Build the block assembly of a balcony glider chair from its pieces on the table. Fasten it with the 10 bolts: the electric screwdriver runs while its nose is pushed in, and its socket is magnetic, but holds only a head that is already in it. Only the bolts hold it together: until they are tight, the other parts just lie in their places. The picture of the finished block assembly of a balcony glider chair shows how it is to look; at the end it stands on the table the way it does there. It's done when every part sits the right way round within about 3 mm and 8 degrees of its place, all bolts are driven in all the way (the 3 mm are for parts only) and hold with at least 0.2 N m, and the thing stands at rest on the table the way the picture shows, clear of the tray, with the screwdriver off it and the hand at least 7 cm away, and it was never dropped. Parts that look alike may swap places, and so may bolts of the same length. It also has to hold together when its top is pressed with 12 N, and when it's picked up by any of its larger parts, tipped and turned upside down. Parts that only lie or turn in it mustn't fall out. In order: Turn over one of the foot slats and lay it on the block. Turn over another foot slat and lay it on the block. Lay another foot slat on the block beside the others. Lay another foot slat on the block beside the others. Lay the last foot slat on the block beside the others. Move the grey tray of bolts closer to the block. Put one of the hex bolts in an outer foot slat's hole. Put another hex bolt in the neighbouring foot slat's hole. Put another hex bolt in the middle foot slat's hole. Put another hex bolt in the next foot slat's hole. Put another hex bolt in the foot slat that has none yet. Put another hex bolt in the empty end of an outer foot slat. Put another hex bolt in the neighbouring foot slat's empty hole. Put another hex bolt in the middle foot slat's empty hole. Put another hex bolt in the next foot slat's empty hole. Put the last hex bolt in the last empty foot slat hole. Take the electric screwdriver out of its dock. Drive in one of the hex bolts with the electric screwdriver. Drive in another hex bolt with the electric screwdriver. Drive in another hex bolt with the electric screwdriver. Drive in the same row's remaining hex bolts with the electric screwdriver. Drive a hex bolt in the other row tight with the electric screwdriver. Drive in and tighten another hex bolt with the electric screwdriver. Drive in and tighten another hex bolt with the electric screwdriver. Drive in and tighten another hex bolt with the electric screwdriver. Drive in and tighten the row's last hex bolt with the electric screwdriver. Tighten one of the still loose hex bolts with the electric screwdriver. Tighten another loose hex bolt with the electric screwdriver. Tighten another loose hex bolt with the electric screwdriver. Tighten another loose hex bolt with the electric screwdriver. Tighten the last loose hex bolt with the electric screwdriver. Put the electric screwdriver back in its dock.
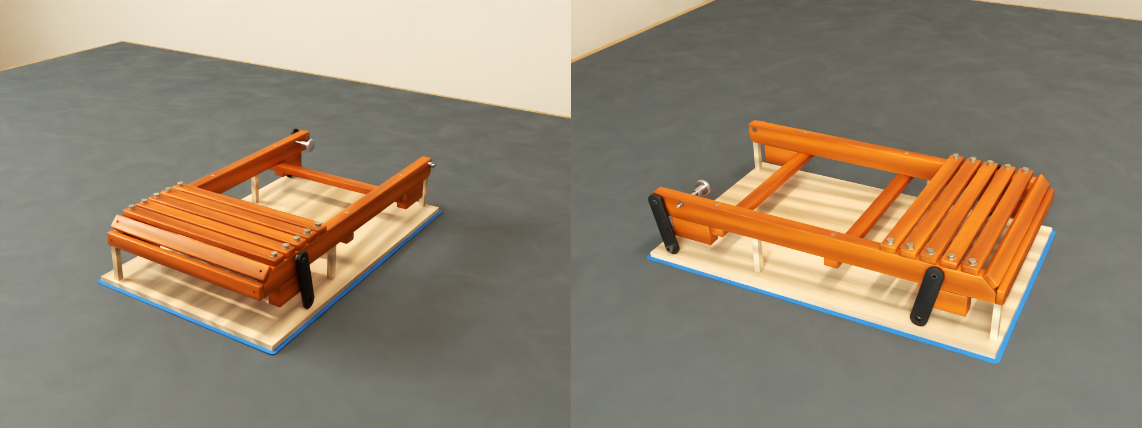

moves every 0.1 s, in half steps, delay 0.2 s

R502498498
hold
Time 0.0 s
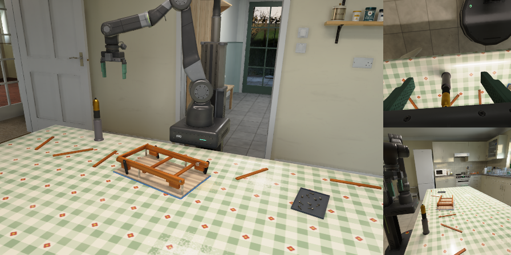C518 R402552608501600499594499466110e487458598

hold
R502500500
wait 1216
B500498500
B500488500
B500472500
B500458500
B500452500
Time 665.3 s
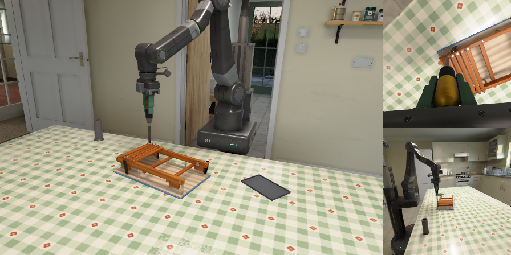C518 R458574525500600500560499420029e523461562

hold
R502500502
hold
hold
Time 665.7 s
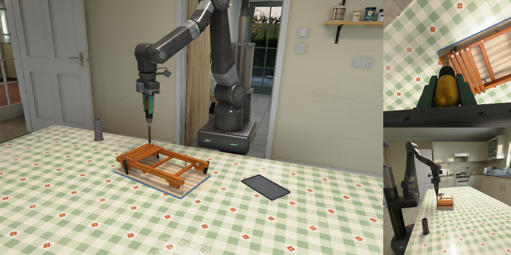C518 R458574525500600500560499420029e523461562

hold
hold
hold
hold
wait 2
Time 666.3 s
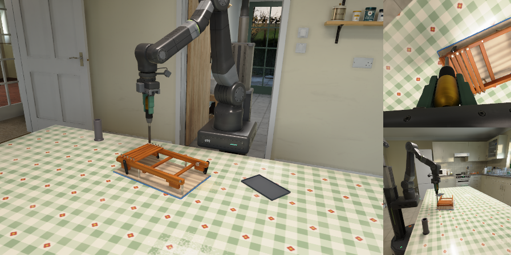C518 R458574525500600499560499420029e523461562

R502502500
R502506500
R502508502
R502510502
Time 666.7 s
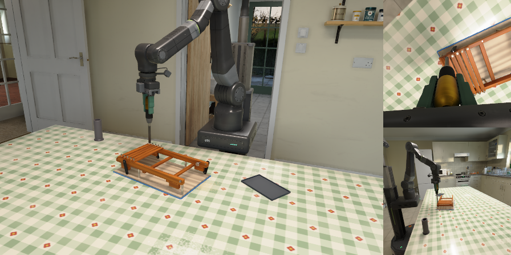C518 R458575525500600499560499420029e523461562

hold
hold
R502506500
hold
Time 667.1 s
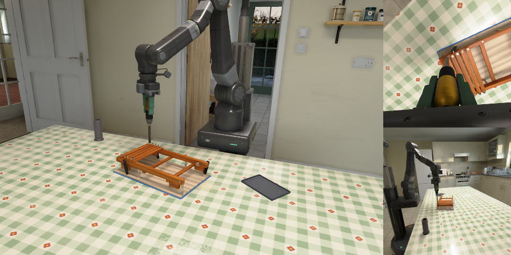C518 R458575525500600499560499420029e523461562

hold
hold
hold
hold
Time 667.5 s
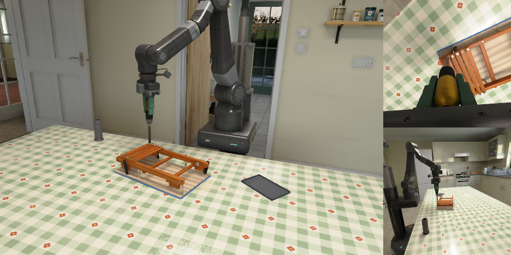C518 R458575525500600499560499420029e523461562

hold
hold
hold
hold
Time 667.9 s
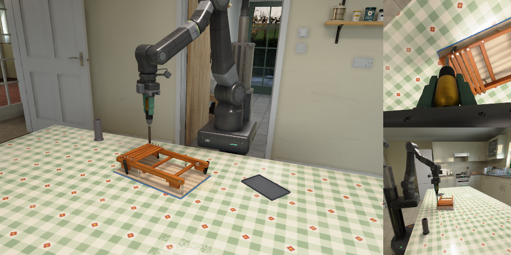C518 R458575525500600499560499420029e523461562

hold
hold
hold
hold
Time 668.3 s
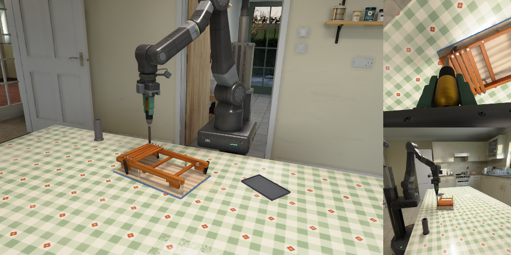C518 R458575525500600499560499420029e523461562

hold
hold
hold
hold
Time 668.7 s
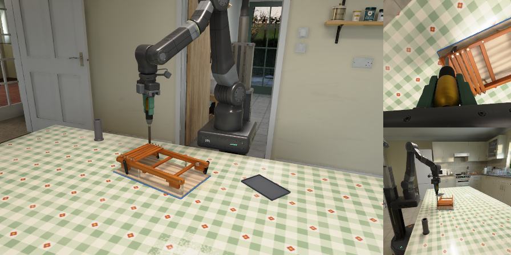C518 R458575525500600499560499420029e523461562

hold
hold
hold
hold
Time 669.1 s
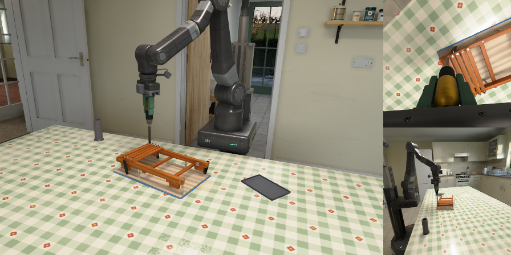C518 R458575525500600499560499420029e523461562

hold
hold
hold
hold
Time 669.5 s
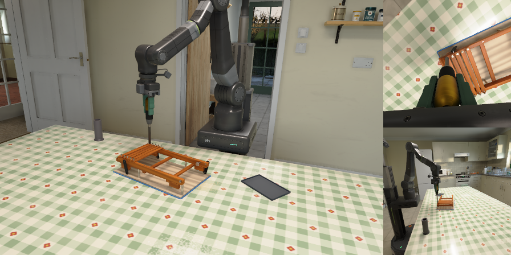C518 R458576525500600499560499420029e523461562

hold
hold
hold
hold
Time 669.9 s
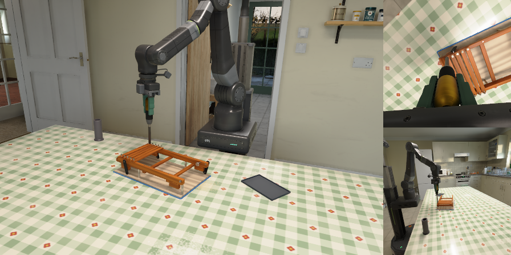C518 R458576525500600499560499420029e523461562

hold
hold
hold
hold
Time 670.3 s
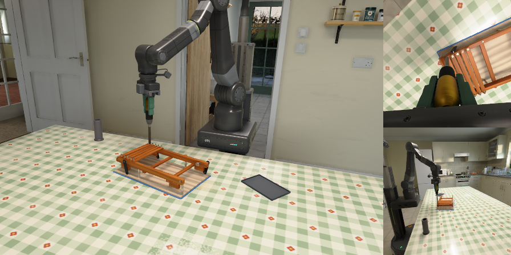C518 R458576525500600499560499420029e523461562

hold
hold
hold
hold
hold
